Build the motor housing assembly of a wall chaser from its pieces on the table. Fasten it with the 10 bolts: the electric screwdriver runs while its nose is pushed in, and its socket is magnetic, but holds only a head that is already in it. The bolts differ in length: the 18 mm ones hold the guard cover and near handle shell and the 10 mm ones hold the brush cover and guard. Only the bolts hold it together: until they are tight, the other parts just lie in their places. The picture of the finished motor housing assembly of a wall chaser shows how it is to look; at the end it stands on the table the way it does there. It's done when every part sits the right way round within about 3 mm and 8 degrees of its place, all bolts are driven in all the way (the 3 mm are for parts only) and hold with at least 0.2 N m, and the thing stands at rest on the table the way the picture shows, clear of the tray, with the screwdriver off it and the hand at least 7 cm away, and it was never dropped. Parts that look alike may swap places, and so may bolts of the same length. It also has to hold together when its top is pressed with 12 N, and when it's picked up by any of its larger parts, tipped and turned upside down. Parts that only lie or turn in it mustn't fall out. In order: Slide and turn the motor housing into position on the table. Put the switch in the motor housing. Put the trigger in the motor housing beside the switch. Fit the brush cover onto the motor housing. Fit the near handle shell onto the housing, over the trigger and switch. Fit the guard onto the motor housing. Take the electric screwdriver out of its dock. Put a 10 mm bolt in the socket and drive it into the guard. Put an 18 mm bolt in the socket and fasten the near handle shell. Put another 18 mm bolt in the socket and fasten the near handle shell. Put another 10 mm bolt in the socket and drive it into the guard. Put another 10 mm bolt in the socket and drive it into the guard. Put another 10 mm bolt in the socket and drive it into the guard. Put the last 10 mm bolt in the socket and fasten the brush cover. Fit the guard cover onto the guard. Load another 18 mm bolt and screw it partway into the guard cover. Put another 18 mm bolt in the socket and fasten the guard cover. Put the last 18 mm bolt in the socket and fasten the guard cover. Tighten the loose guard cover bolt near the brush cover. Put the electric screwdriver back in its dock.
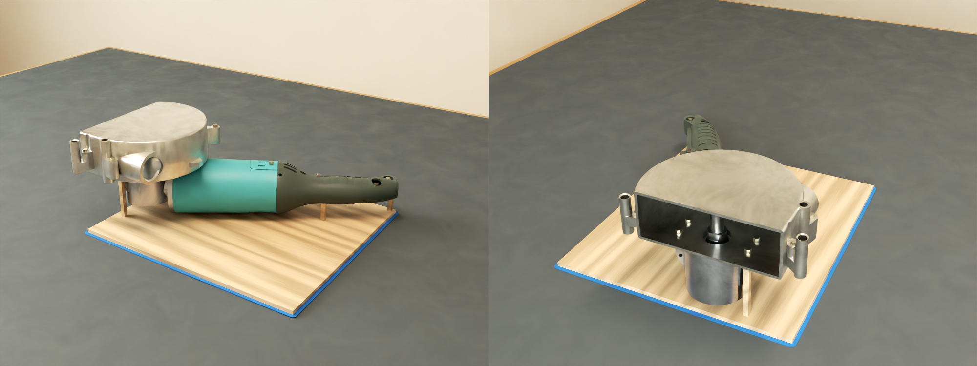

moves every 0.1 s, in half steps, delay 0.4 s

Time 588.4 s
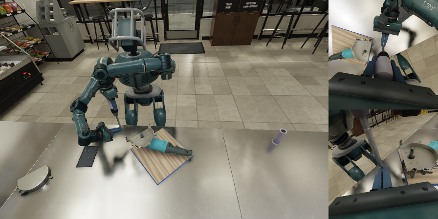C541 R422684414564542564570501429002e351663445 L422640415500600500433500574038e493590440

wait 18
L503500501
L504500500
L504502500
L500502500
L500502500
L500502500
hold
L500502500
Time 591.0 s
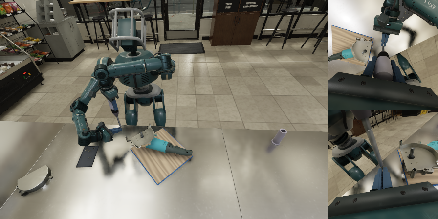C541 R422684414564542564570501429002e351663445 L423641415500600500433500574038e494591440

L500502500
L500502500
L501500502
hold
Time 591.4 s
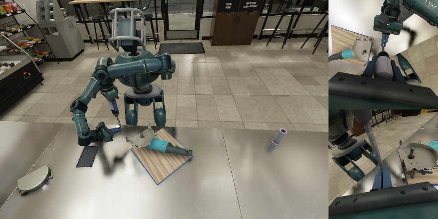C541 R422684414564542564570501429002e351663445 L423641415500600500433500574038e494591440

hold
hold
Le500518491
hold
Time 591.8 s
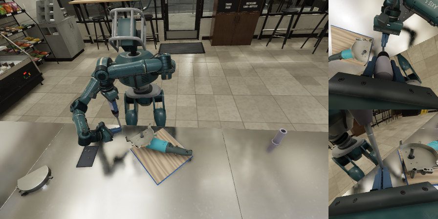C541 R422684414564542564570501429002e351663445 L423642415500600500433500574038e494591440

hold
hold
hold
hold
hold
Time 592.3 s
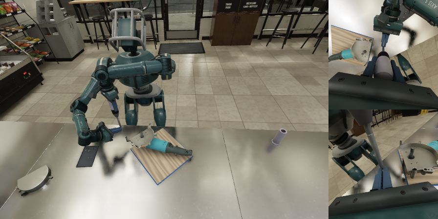C541 R422685414564542564570501429002e350664445 L423642415500600500433500574038e494593439

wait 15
R500500500500500500514
R500500500500500500510
hold
hold
hold
R497498497
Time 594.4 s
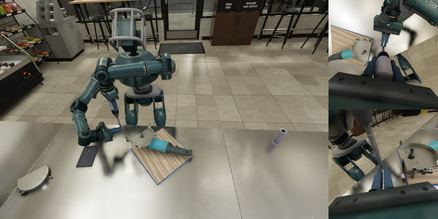C541 R422684414564542564570501429010e350664445 L423642415500600500433500574038e494593439

R490496492
R481488482 L500494500
R472484478 L500492500
R468480473 L502484499
R470480472 L503478497
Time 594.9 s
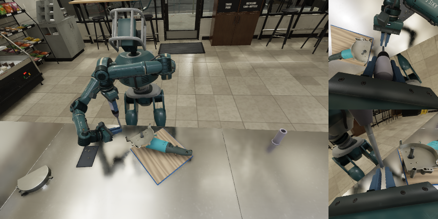C541 R421684414564542564570501429012e351663445 L423642415500600500433500574038e494594439

R477484478e500474487 L512474492
R484490483 L522476490
R491494491 L538484482
L550496475
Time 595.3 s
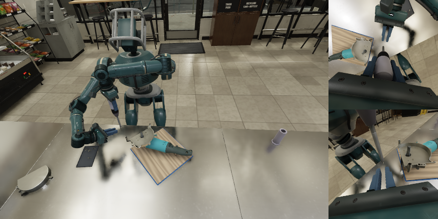C541 R416681409564542564570501429012e351661443 L423640415500600500433500574038e494593439

L562510467
R500500500 L564522466
L558530469
L552536474
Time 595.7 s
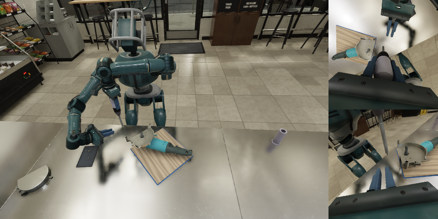C541 R413679406564542564570501429012e351657441 L429636412500600500433500574038e497592439

L536540483
L524542489
R500500500 L511536495
L504528500
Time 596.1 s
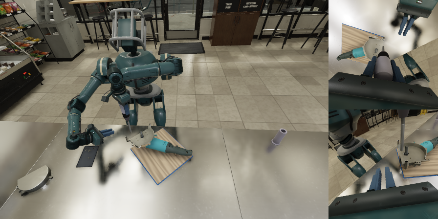C541 R413679406564542564570501429012e351657441 L442642405500600500433500574038e508595438

L501516502
L501508502
hold
hold
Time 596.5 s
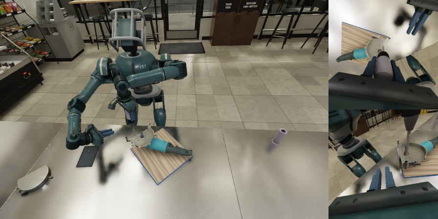C541 R413679406564542564570501429012e351657441 L446650404500600500433500574038e513599437

hold
hold
L500498500
hold
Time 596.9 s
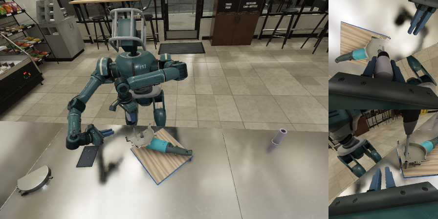C541 R413679406564542564570501429012e351657441 L446653404500600500433500574038e514601436

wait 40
L501498502
L501500502
L503502501
L500504500
L500504500
hold
hold
hold
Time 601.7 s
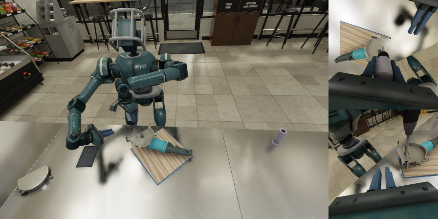C541 R413679406564542564570501429012e351657441 L447653404500600500433500574038e514601436

hold
hold
Le503508497
hold
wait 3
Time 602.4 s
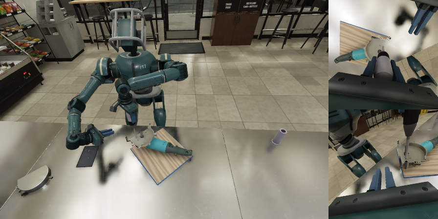C541 R413679406564542564570501429012e351657441 L447654404500600500433500574038e514601436

hold
L500500500
L500502500
L500506500
L500510500
L500512500
L500514500
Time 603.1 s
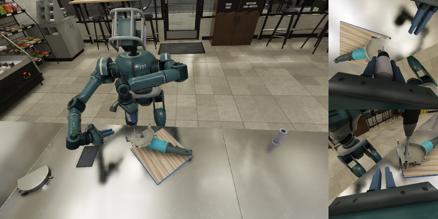C541 R413679406564542564570501429012e351657441 L447654404500600500433500574038e515602436

L500514500
hold
hold
hold
